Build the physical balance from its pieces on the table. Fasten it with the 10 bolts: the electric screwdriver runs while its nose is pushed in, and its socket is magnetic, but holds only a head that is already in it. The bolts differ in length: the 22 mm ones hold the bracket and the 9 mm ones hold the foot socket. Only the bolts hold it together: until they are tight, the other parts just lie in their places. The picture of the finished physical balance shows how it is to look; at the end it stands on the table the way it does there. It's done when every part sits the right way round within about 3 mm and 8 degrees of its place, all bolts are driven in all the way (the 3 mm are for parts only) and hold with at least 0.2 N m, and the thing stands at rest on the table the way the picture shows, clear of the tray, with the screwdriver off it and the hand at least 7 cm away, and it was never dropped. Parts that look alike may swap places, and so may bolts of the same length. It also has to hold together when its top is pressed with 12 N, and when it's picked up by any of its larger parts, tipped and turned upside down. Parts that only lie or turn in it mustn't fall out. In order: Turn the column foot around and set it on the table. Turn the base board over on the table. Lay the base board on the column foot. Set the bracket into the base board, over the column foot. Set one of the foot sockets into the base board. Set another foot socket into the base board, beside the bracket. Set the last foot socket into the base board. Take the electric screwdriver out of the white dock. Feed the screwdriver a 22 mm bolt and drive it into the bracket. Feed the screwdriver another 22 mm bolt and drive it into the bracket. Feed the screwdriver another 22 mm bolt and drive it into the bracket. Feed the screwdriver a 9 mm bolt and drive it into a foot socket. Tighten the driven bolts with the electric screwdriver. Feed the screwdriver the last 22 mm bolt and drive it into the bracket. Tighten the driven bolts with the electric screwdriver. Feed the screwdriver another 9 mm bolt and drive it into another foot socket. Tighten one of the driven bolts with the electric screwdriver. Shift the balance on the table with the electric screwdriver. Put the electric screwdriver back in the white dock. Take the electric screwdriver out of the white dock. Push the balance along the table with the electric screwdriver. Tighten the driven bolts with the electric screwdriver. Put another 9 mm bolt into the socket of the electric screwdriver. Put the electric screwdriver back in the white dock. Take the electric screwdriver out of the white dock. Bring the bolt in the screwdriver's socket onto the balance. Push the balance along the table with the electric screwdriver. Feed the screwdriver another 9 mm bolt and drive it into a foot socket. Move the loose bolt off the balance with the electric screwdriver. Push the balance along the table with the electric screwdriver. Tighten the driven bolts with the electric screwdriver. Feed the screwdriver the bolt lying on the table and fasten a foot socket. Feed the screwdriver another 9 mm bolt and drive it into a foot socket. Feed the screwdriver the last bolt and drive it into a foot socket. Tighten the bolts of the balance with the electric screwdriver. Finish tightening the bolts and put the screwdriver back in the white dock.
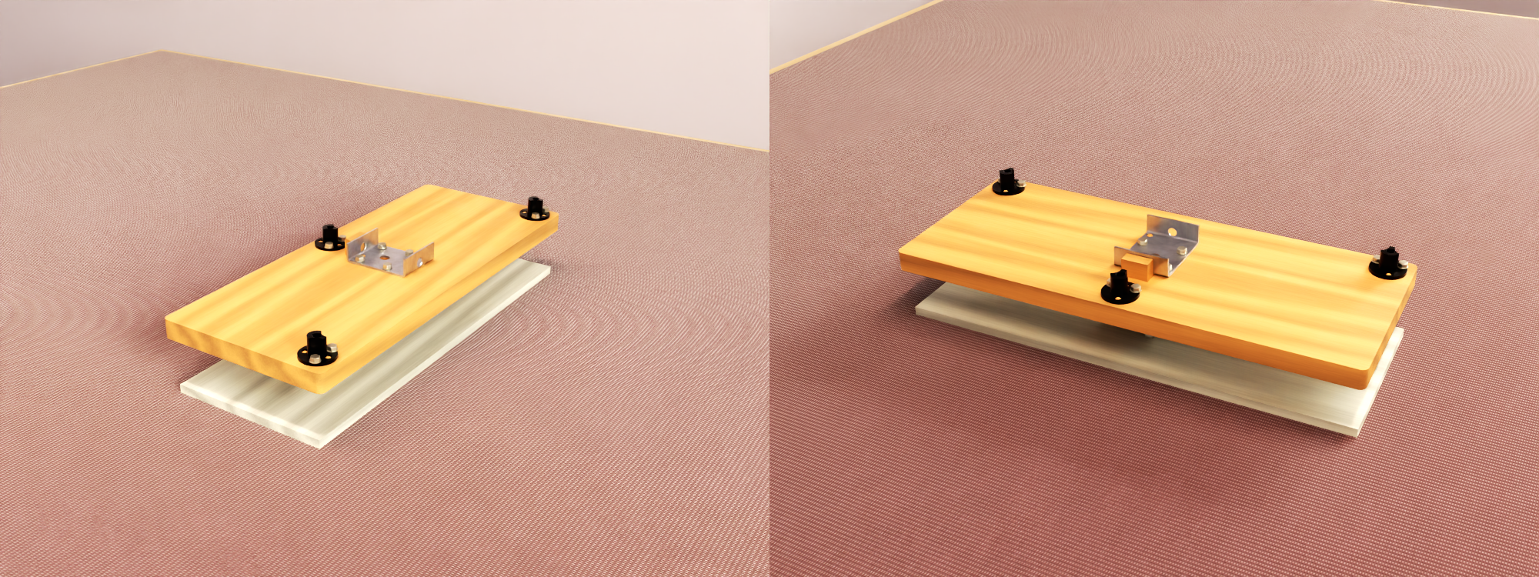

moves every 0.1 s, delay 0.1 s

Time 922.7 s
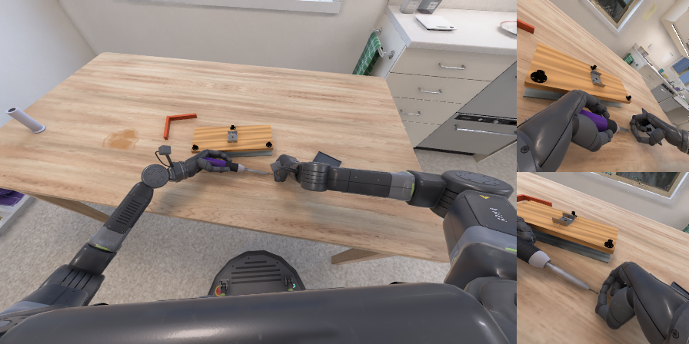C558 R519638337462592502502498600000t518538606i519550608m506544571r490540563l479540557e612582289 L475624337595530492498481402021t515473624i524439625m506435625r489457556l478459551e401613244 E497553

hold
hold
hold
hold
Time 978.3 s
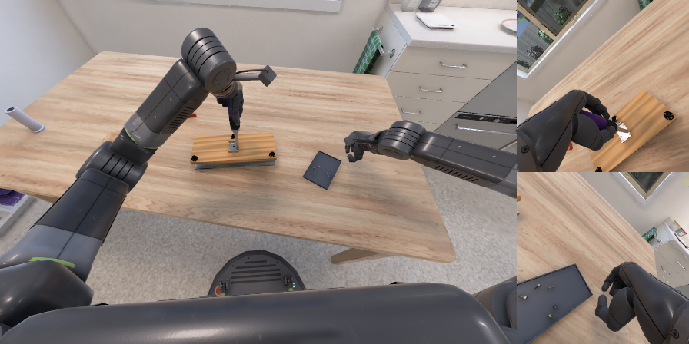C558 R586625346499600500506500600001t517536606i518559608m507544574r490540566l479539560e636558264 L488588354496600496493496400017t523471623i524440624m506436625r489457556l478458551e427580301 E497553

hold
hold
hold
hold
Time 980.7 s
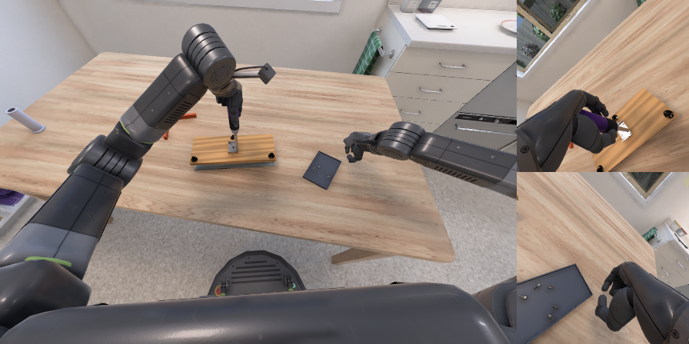C558 R586625346499600500506500600001t517536606i518559608m507544574r490540566l479539560e636558265 L487588354495600493493492401030t523477623i523434625m505430625r489457557l478458551e425576302 E497553

Lt499499500
Lr500500499
hold
Lt500499500r501500499
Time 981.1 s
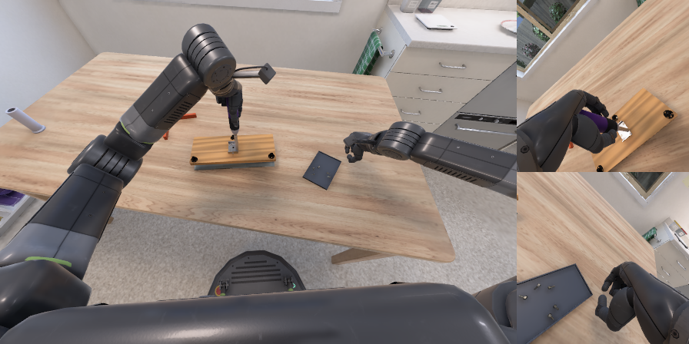C558 R586625346499600500506500600001t517536606i518559608m507544574r490540566l479539560e636558265 L487588354495600493493492401029t523477623i523435625m505430625r489457557l478458551e425577302 E497553

hold
hold
Lt493500501i500495500m501499500r501503510l501503509
Lt492500502i500495501r501503511
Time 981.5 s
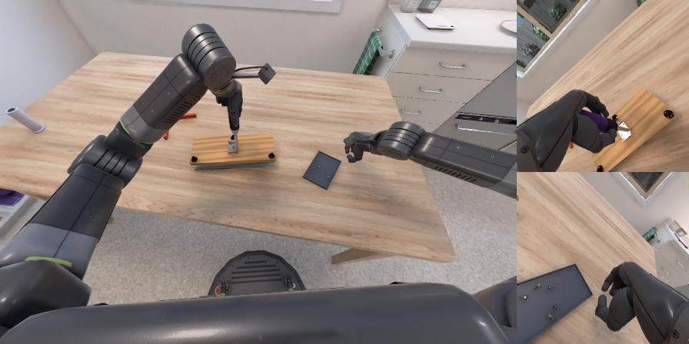C558 R586625346499600500506500600001t517536606i518559608m507544574r490540566l479539560e636558265 L487588354495600493493492401029t523476623i523435625m505430625r490457556l478458551e425577302 E497553

Lt493503501i500502501m501504500
L499501498t497502500i500503500r500500503
Lt499501500i500506500m500505500
Li500505500m499500500
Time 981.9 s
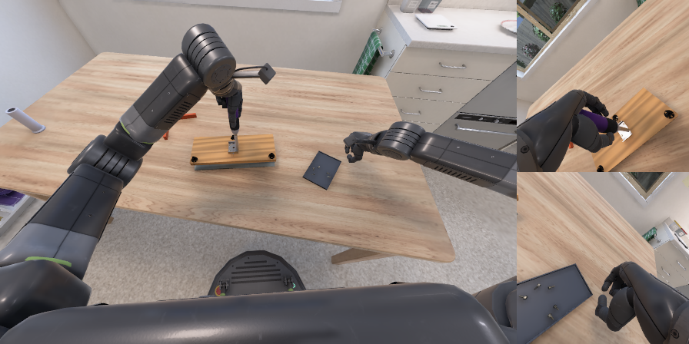C558 R586625346499600500506500600001t517536606i518559608m507544574r490540566l479539560e636558265 L487588354495600493493492401031t515479625i523434625m507433625r490460566l479461560e425577302 E497553

Lm500499500
Lt500495499i500501499m500502499
L499500498t501485497i499506498m500507498r500499498l500499498
Lt502476494i499510496m499511496r500500497l500500497
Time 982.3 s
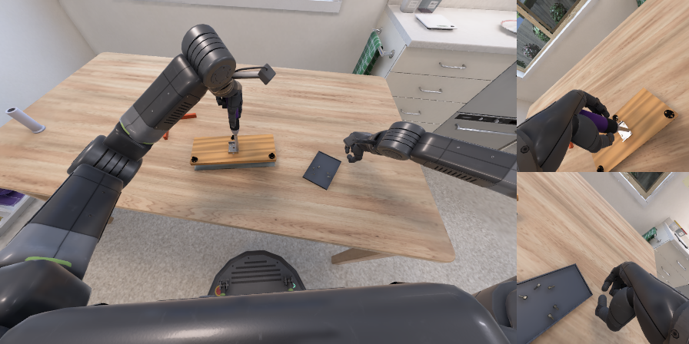C558 R586625346499600500506500600001t517536606i518559608m507544574r490540566l479539560e636558265 L487588354495600493493493401029t515479625i524436626m506433625r490460566l479461560e425577302 E497553

Lt502477493i498513495m499513495r500500497l501500497
Lr500500497l501500497
L499500499i498512496r500500497
Lr500500497l500500498e512514499
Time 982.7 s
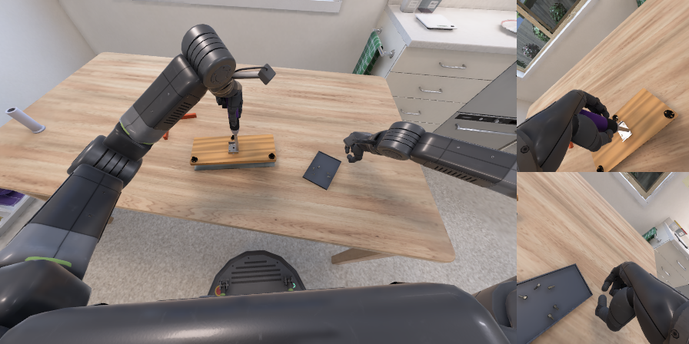C558 R586625346499600500506500600001t517536606i518559608m507544574r490540566l479539560e636558264 L487588354495600493492493401022t516473624i524438625m506435625r490460564l479461556e425577302 E497553

Lt501479493r500500497l500500498
L496500498499500498500t500479493l500500498
L492499498500500496500r500500497l500499498
L487500498500500493500l500499498
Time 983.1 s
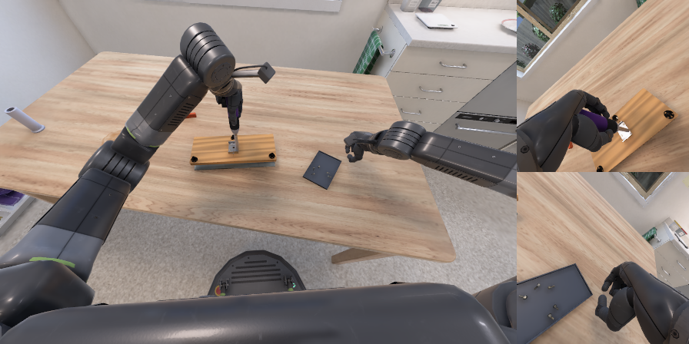C558 R586625346499600500506500600001t517536606i518559608m507544574r490540566l479539560e636558264 L487588354497600493492492401022t516473624i524438625m506435625r490460562l479461554e426581301 E497553

L485500498500500491500
L483500498500500490500r500499497l500499498
L483501498500500489500
L483502498501500489500t499479493l500499499
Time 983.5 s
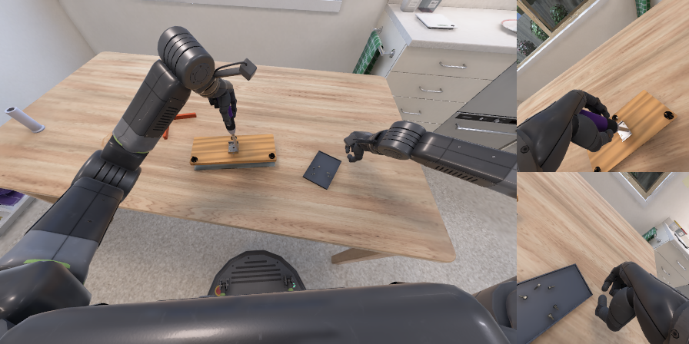C558 R586625346499600500506500600001t517536606i518559608m507544574r490540566l479539560e636558264 L482588353510599493491494401021t516473624i524438625m505435625r490459560l479459552e420586296 E497553

L483502498501500490500r500499497
L483503498500500490500
L483504499500500489500
L484504499500500490500r500499498
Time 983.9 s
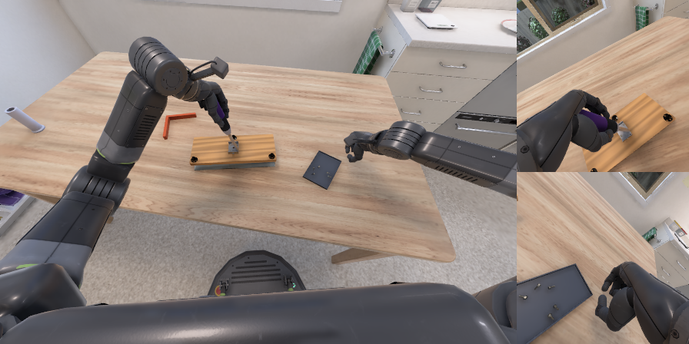C558 R583622350499600500506500600001t517536606i518559608m507544574r490540566l479539560e634554269 L474586357525597495491497400021t516473624i524439625m505435625r490458558l478459551e411588293 E497553

L485503498500500491500
L490500498500500494500r500499498
L493496498
L495489499t498479493
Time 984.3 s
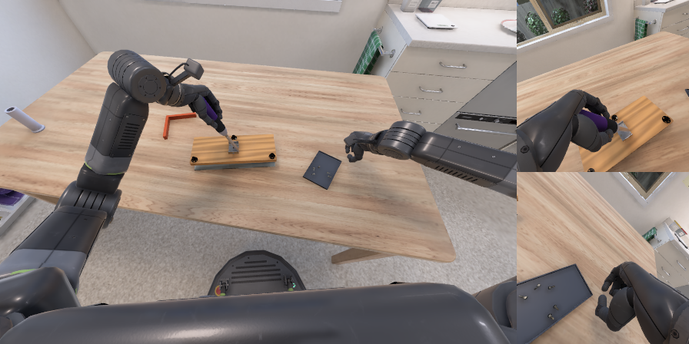C558 R583622350499600500506500600001t517536606i518559608m507544574r490540566l479539560e635554269 L470587356536593495491498400021t516473624i524439625m505435625r489457557l478459551e408591289 E497553

L496484499t499479494
L498482499i498509497
L499484498
L498488499
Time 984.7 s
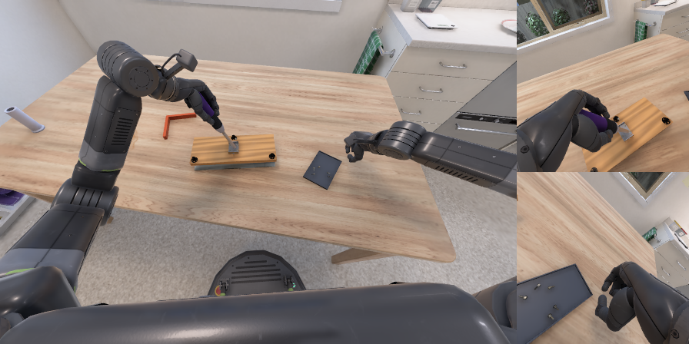C558 R584622350499600500506500600001t517536606i518559608m507544574r490540566l479539560e635554268 L469582356535593495491498400021t515474624i524439625m505435625r489457557l478459551e408588291 E497553

L498493499
hold
Lt499479493
hold
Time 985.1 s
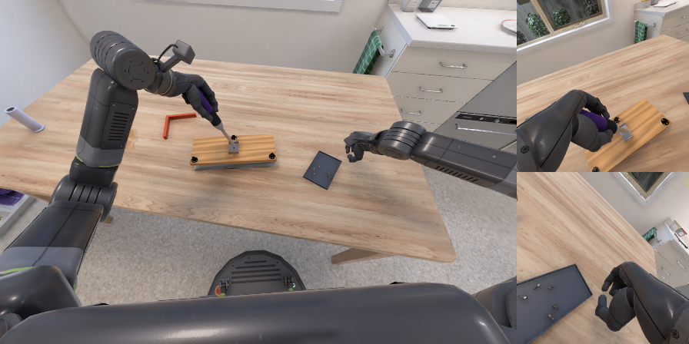C558 R584622350499600500506500600001t517536606i518559608m507544574r490540566l479539560e635554268 L468580356535593495491498400021t515474624i524439625m505435625r489457557l478459551e408587292 E497553

hold
L500498499
L503497498500500503500
L507496498500499507500m501512495
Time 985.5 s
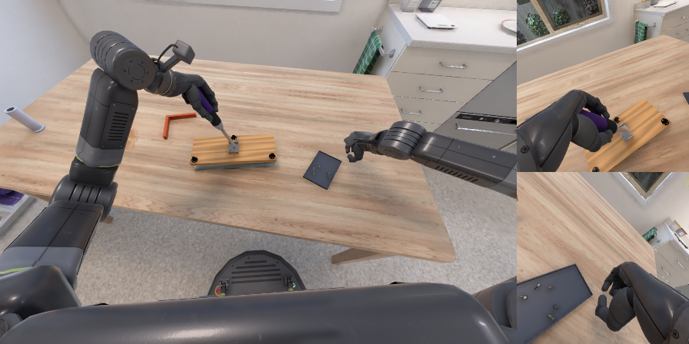C558 R584622350499600500506500600001t517536606i518559608m507544574r490540566l479539560e635554268 L469580356535593495491498400021t515474624i524439625m505435625r489457557l478459551e408586292 E497553

L512495498500499513500
L516495497499498518500
L519496497499498521500e518470524
L518498497499498520500e514466522
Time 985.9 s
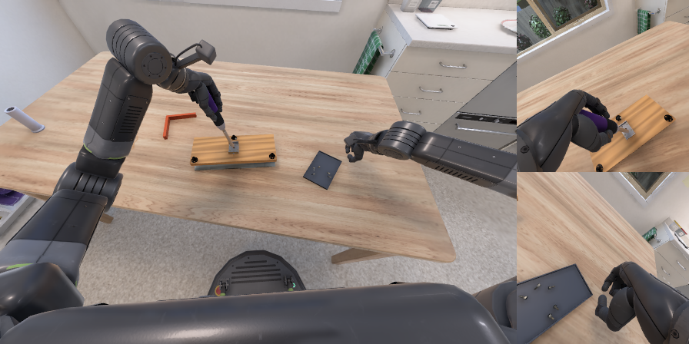C558 R584622350499600500506500600001t517536606i518559608m507544574r490540566l479539560e635554268 L473579356520598494493496400021t515474624i524439625m507435625r489457557l478459551e413581298 E497553

L513501497499498516500e510472516
L508503497499498511500e507482510
L504503498e502489504
L501502499
